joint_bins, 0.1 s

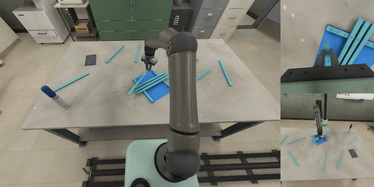R joints 1 46 12 77 -11 57 46, 662 71 71, 1 0 -100, -54 -84 0, 16. Torso joints 429. Base. Camera 5 149 670, 57 -1 -82, -2 -100 0

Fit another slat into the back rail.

135 130 130 124 126 130 137 1 128 128 128 128
